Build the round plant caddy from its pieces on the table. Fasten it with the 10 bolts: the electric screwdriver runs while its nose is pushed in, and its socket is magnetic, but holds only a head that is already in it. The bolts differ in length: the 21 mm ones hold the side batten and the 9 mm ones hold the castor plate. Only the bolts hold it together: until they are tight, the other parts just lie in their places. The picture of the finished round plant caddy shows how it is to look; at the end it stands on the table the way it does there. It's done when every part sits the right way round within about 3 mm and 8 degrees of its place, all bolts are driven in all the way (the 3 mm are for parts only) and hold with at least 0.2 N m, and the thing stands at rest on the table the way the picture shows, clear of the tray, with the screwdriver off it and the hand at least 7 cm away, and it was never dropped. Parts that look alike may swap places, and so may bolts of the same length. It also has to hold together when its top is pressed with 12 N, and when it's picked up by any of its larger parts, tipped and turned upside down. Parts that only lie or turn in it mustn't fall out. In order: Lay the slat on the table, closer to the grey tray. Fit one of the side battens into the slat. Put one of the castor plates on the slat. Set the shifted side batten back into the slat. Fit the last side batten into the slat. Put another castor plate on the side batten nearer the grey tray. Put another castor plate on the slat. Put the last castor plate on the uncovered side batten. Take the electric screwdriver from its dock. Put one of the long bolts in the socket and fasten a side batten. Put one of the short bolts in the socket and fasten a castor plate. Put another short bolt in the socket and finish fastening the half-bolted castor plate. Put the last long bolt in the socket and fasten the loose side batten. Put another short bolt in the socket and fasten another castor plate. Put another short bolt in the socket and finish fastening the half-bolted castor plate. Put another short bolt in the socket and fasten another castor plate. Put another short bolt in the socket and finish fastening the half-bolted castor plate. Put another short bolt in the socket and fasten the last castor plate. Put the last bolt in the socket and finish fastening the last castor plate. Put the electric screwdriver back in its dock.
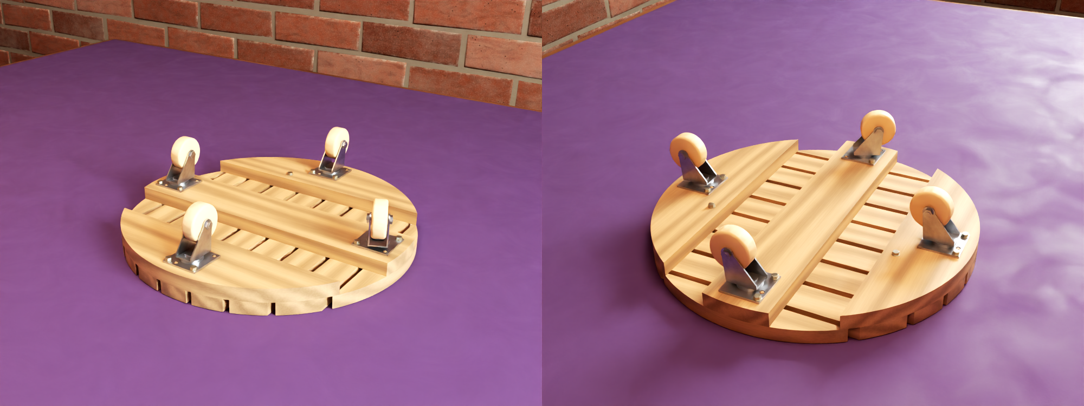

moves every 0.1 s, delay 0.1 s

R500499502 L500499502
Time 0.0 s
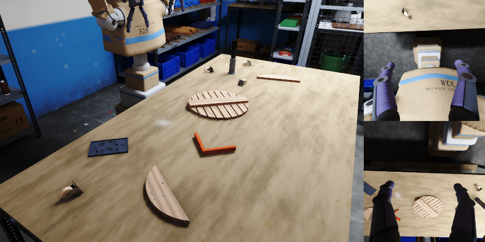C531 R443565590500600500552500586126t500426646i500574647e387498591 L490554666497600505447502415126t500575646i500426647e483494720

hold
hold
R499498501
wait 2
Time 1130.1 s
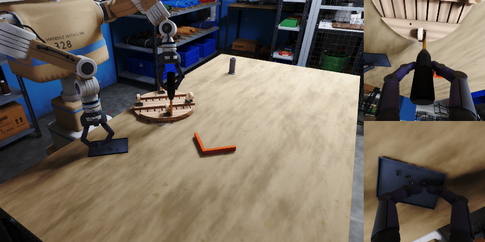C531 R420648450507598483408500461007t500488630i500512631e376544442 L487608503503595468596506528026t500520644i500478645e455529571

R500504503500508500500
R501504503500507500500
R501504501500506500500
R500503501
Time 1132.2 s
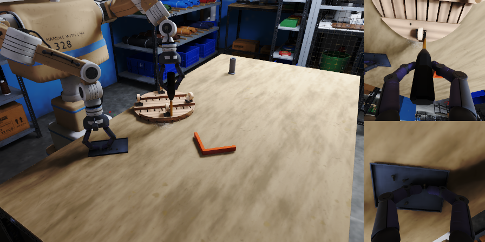C531 R421652450505598483403500474007t500488630i500512630e379548444 L487608503503595468596506528026t500520644i500478645e455529571

R500498501t500503501i500496501
R499496501t500503501i500496501
R499495501t500499500i500499500
R499493501t500507495i500487492
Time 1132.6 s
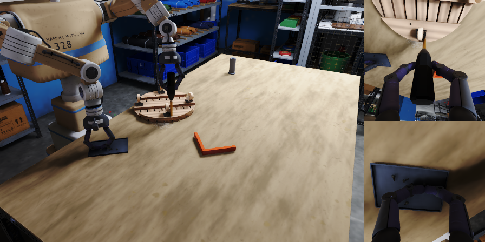C531 R421652450505598483403500474000t500493630i500507631e379548444 L487608503503595468596506528026t500520644i500478645e455529571

R499493501t500515489i500477482
R499494501t500519485i500472475
Ri500473476
hold
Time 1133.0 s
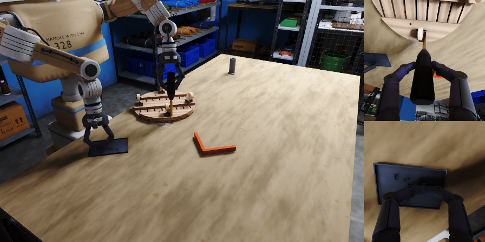C531 R421649450505598483403500474000t500495629i500504630e378547443 L487608503503595468596506528026t500520644i500478645e455529571

hold
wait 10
R500497501t500514489i500478482
R500494502t500505496i500490493
R500493502t500495501i500505500
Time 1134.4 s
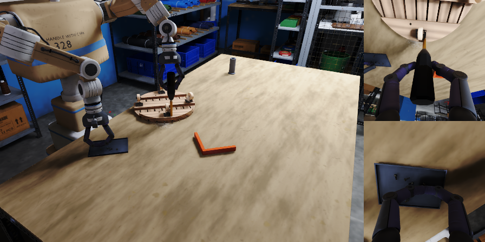C531 R421649450505598483403500474000t500495629i500504630e378546443 L487608503503595468596506528026t500520644i500478645e455529571

R499493501t500493501i500508501
R499495500i500507501
R499497500
R499498501
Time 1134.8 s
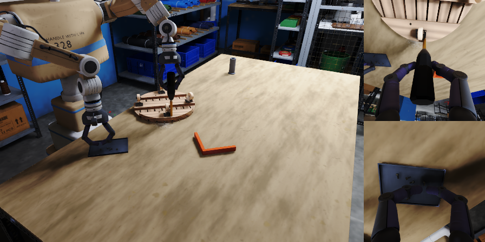C531 R421647450505598483403500474007t500488630i500511630e378545443 L487608503503595468596506528026t500520644i500478645e455529571

hold
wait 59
R499498501
R499498501500501499500
R500498501500502499500
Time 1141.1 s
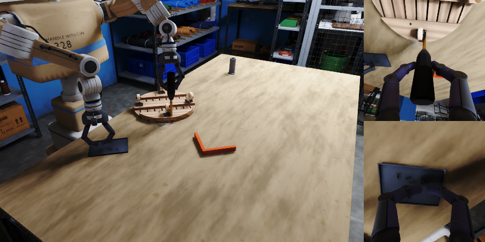C531 R421647451505598483403500474008t500488630i500512631e378545443 L487608503503595468596506528026t500520644i500478645e455529571

R499499501
R499500501499501500500
hold
hold
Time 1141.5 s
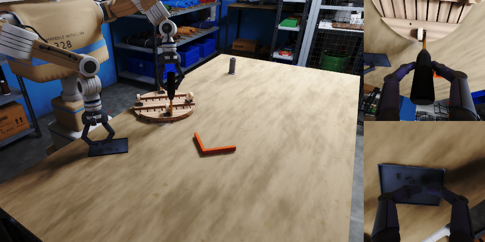C531 R421647451505598483403501476008t500488630i500512631e378545443 L487608503503595468596506528026t500520644i500478645e455529571

hold
hold
hold
hold
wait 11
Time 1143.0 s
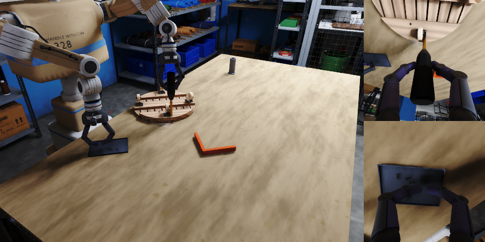C531 R421647450505598482403501476008t500488630i500512631e378545443 L487608503503595468596506528026t500520644i500478645e455529571

R499500500500501500500
R500502500
R500506501500502500500
R499508501500503500500
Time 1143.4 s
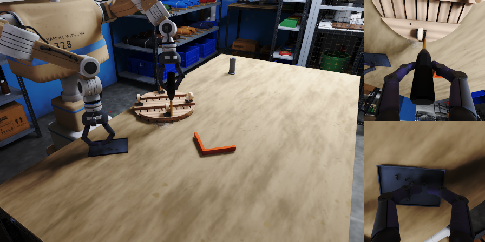C531 R421648450505598482403501477008t500488630i500512631e378546443 L487608503503595468596506528026t500520644i500478645e455529571

R499508500500503500500
R499506500
R500503501
R500501501
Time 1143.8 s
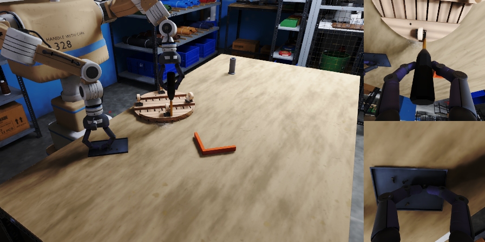C531 R421652450504598482402500481008t500488630i500512631e379549444 L487608503503595468596506528026t500520644i500478645e455529571

hold
hold
hold
Rt500499501
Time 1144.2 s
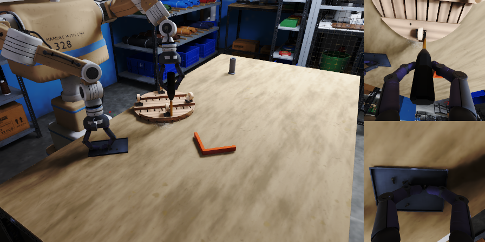C531 R421652450504598482402501481007t500488629i500512630e379549444 L487608503503595468596506528026t500520644i500478645e455529571

Ri500500501
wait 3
Rt500499501
Rt500504501i500496501
hold
Rt500504500i500495500
R499499501t500504500i500495500
R499497501
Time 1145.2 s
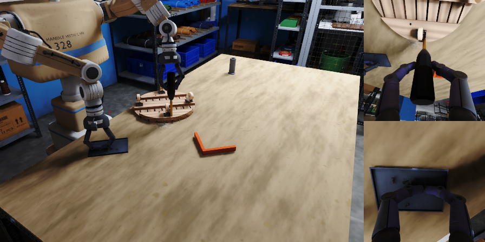C531 R421652450504598482402501481000t500492630i500508630e379549444 L487608503503595468596506528026t500520644i500478645e455529571

R500495501t500503498i500494497
R500494500t500510492i500483487
R499493500t500516486i500474477
R499493501t500518485i500473475
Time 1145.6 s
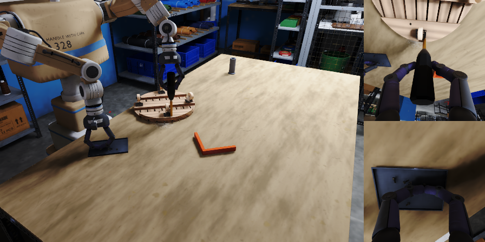C531 R421651450504598482402501481000t500493630i500506631e379548444 L487608503503595468596506528026t500520644i500478645e455529571

Rt500519484i500471474 Li500546472
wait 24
Rt500519485
hold
hold
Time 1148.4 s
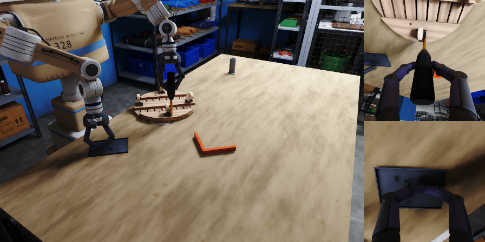C531 R421649450504598482402501481000t500494630i500506631e378547443 L487608503503595468596506528026t500520644i500478645e455529571

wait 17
L499502502
L499500502
L498499502
L498498502
L498497502
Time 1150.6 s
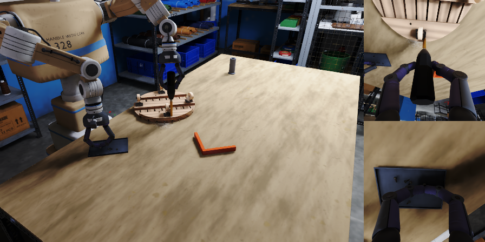C531 R421649450504598482402501481000t500494630i500506631e378547443 L487607503503595468596506528026t500520644i500478645e454529571

L498496502
L498494502
L499491502
L499488502
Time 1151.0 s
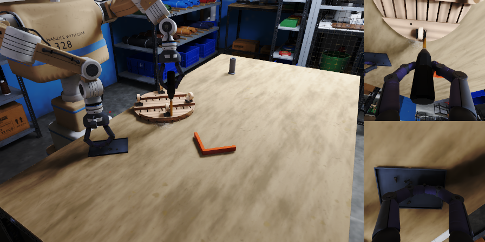C531 R421649450504598482402501481000t500494630i500506631e378547443 L487606503503595468596506528026t500520645i500478646e454528571

L498486502
L498484502
L498485503
L499488503
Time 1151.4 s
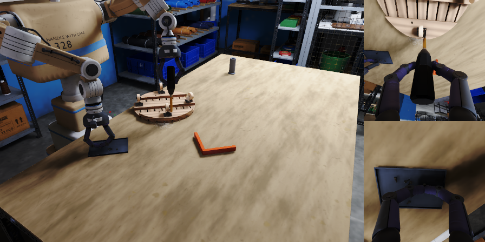C531 R421649450504598482402501481000t500494630i500506631e378547443 L487600503503595468596506528026t500520645i500478646e453526571

hold
hold
L498498502
hold
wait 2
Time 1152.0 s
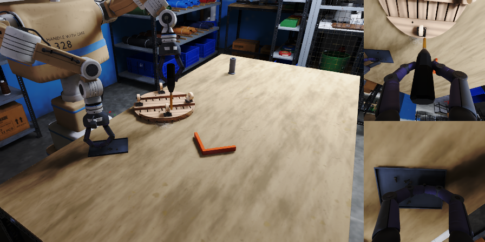C531 R421649450504598482402501481000t500493630i500506631e378547443 L487598503503595468596506528026t500520645i500478646e453524571

hold
hold
Ri500471473
hold
hold
Rt500518485
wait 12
R499497501500501500500
R499495501500503500500
R500494501501507500500
R500493501502512501500
R500493502502519501500
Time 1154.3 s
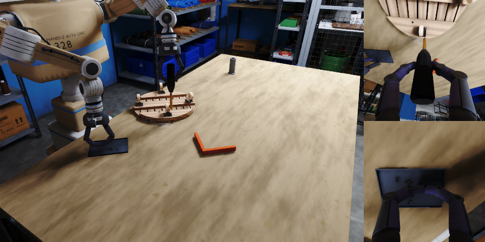C531 R421648450503598483401501486000t500493630i500506631e378547443 L487598503503595468596506528026t500520645i500478646e453524571

R501493503503525500500
R501494502503529500500
R502494502504533500500
R502495503503534500500e505501506
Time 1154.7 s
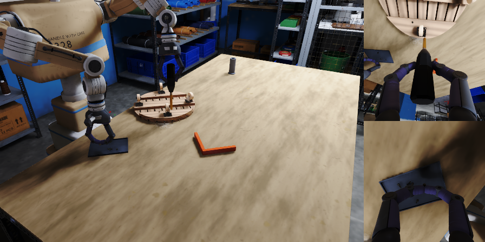C531 R422646450497599487402500522000t500493630i500506631e379548445 L487598503503595468596506528026t500520645i500478646e453524571

R501495503503535500500 Le498503497
R501494502502535499500 L498497502
R502494502502534499500e503499504
R501497502502535500500
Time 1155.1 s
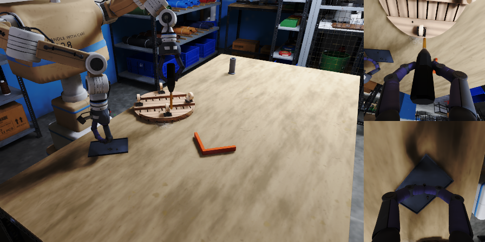C531 R423644451493600495427499568000t500493630i500506631e380548446 L487598503503595468596506528026t500520645i500478646e452524571

R502496502501535500500
R501497503500536501500e504502504
R501496503500535502500 Le499503498
R501496503501534502500 L498497503
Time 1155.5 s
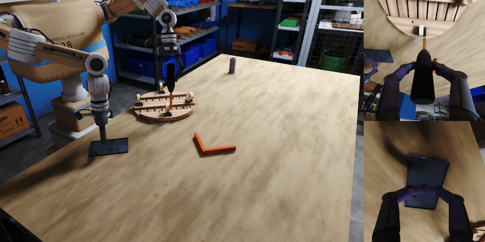C531 R424643451491600501473497596000t500494630i500506631e381548446 L487598503503595468596506528026t500520645i500478646e452525570

R502496503502536502500e504503506
R500499503502535503500e505503506 L498500502
R501497502502535504500 L499497502
R500498502503535504500e504504505 L499497502
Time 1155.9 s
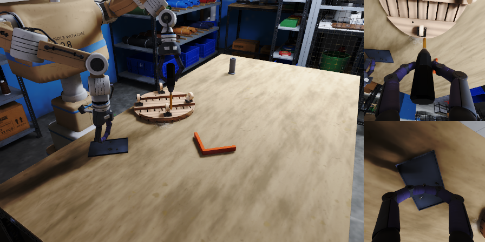C531 R425642452490599508525495597000t500494630i500506631e382548448 L487598503503595468596506528026t500520645i500478646e452524571

R500499502504534504500
R500498502505533504500e501506500 L498497502
R500499502507534504500 L498497502499499501500
R500498502508534504500 L495495500498496503500
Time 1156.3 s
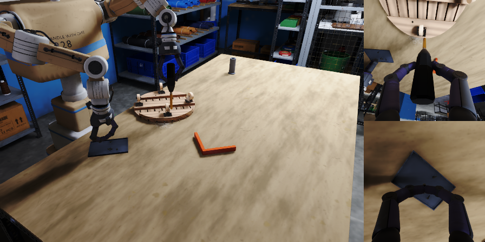C531 R425642453490598519571493570000t500494630i500506631e382550448 L487598503503595468596506528026t500520645i500478646e452524570

R499498502509533503500e490509490 L492494498496493506500
R499499503510533502500 L488496497494490510500
R499500503512533501500 L483497496492486514500
R499500502512532499500 L477499495489482518500
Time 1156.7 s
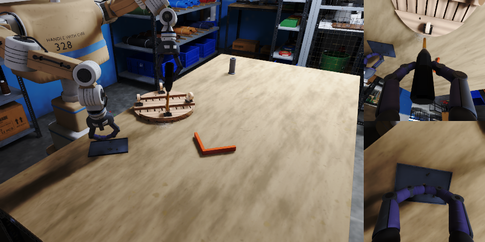C531 R426642454499594535597491525000t500494630i500506631e377554442 L485597501498593463592516536026t500520645i500478646e454525573

R498500502512530498500 L473501494487479521500
R498499503511526498500 L469505494486478522500
R499499503509521498500 L465510495486478523500
R499499503507515498500 L461514495486477523500
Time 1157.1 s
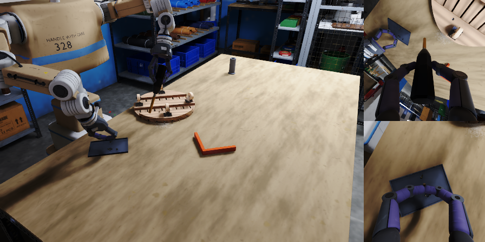C531 R426643455519586547597490479000t500494630i500506631e362563432 L474598497487582445568548555026t500520645i500478646e465534586

R499499502505509498500 L460516495487479521500e511546528
R499500501503505499500 L461518494488482519500
R499499502 L463519492490485517500
L470517491492488512500
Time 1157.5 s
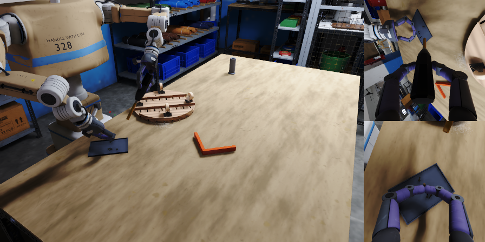C531 R427643456529582549592491462000t500494630i500506631e355567429 L457606494485565426530574560026t500520645i500478646e470553599

L476516490494492508500
L483513490497496505500
L490510492
L495506494499500501500
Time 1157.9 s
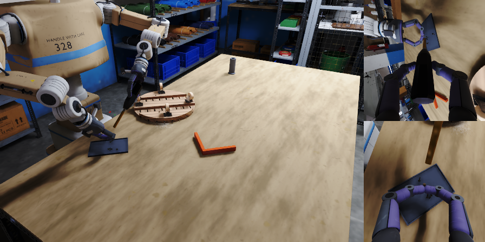C531 R427643456529582550592491462000t500494630i500506631e355567429 L447613488488557419512582556026t500520645i500478646e468566599

L497502496
hold
L499498501
hold
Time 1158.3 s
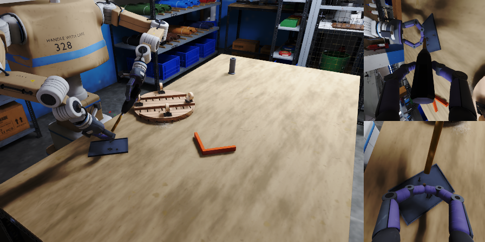C531 R427643456529582550592491462000t500494630i500506631e355567429 L446615486487557419511582556026t500520645i500478646e467568597

hold
hold
hold
hold
hold
hold
hold
hold
hold
hold
hold
hold
hold
Ri500471472
hold
hold
hold
hold
hold
hold
hold
hold
hold
hold
hold
hold
hold
hold
hold
hold
Rt500518486
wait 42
L499499501
L497500498501499501500
L495501495501498502500
L495501494501497503500
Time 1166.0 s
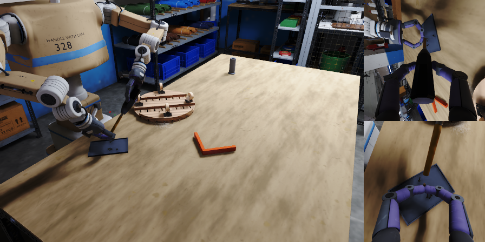C531 R427643456529582550592491462000t500494630i500506631e355567429 L445616485487557419510582556026t500520645i500478646e467568596

L497501495
R499497501 L498500497501499501500
L498500499
L499500499
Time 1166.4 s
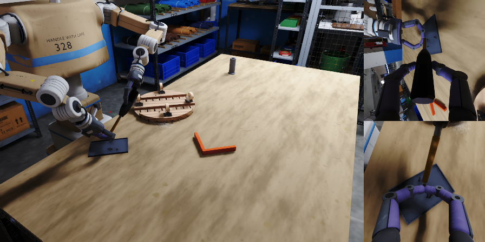C531 R427643456529582550592490462000t500494630i500506631e355567429 L444617483488558420506581558026t500520645i500478646e466569593

L499500499
L498498499
L498498500
Ri500471471 L498498501
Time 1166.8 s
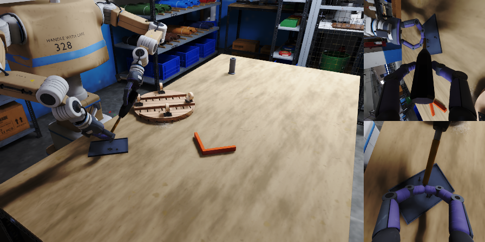C531 R427643456529582550592491462000t500494630i500506631e355567429 L444618482488558420506581558026t500520645i500478646e465569591

R500498502500502500500 L497499502
R499499503501505502500
R499499503503508505500 L498498502500499501500
R499498502504509506500 L499498501503495506500e499495495
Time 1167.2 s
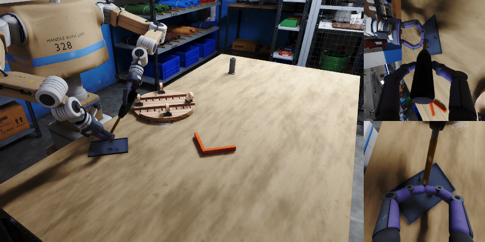C531 R426643456529582549590493457000t500494630i500506631e354567429 L443618482488558420506581558026t500520645i500478646e465569591

R499498502503508505500 L500498501504495507500
L500497501499501499500
L501498502495506492500
L501499502493509489500
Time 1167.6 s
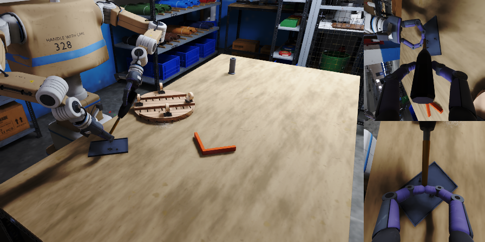C531 R426643456529582550586500449000t500494630i500506631e355568430 L443618481488559420503581559026t500520645i500478646e465568590

L500499502494508490500
L500498502496504495500
hold
hold
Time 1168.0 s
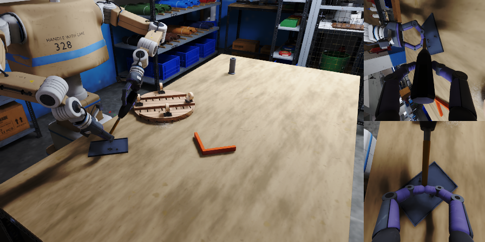C531 R426643456529582550586500449000t500494630i500506631e354568430 L444618481487555417517583553026t500520645i500478646e465569593

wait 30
L499497502
hold
hold
hold
hold
hold
Rt500515489i500474476
Rt500507496i500487492 L500498501
Rt500499500i500501500
Rt500497500i500503500
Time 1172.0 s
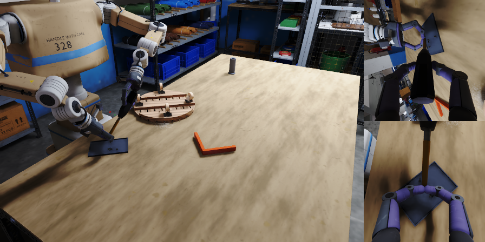C531 R426643456529582549586500449000t500493630i500506631e354568430 L444618481487555417517583553026t500520645i500478646e465569592

Rt500497500
Rt500498500i500503500
Rt500498500i500503500
hold
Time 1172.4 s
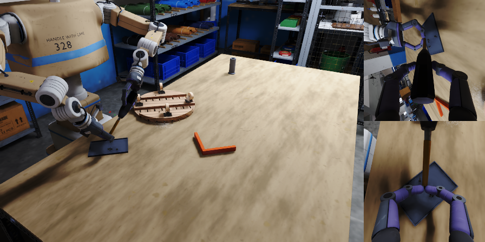C531 R426643456529582550586500449002t500490630i500509631e354568430 L444618481487555417517583553026t500520645i500478646e465569592

Rt500497500i500503500 L499498501
hold
hold
R499496501
R498495500
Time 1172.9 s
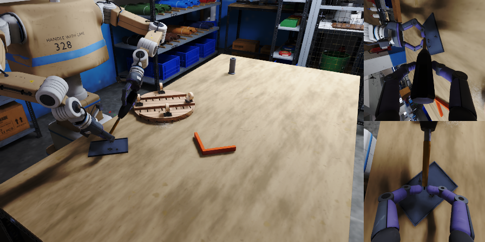C531 R426643456529582550586500449008t500487630i500512631e354568430 L443618481487555417517583553026t500520645i500478646e465569592

R497495499499498500500 L500497503
R498494499498495501500 L501496504
R499494500495490502500 L503493508
R499494501493485503500 L506489512500501499500
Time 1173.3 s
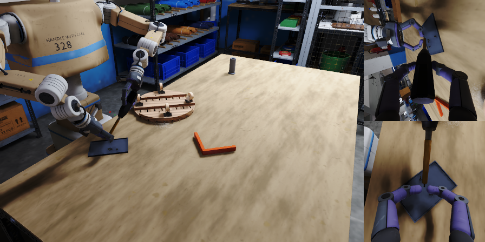C531 R426641455527583549588500452008t500487630i500512631e356566430 L444618482487555417517583553026t500520645i500478646e465569593

R500495503491479503500 L511484516501501498500
R501496505489474503500e541474522 L515480519503502497500
R501497505487470502500 L520475520507504494500
R500496503486468501500e538477531 L526472520511505491500e506457499
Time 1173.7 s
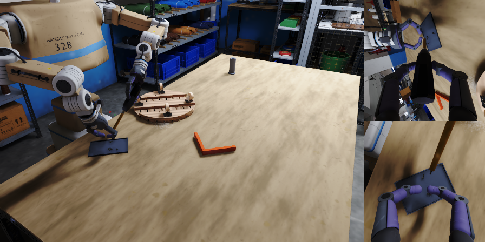C531 R425641455509589544598499482008t500487630i500512631e369558436 L448612488487557419520582554026t500520645i500478646e468564598

R500497504487466499500 L531469517515507486500
R500498505488466498500 L533472515518509482500
R498499505490466498500 L533477512522510480500
R498499504491466497500 L532481509524511478500
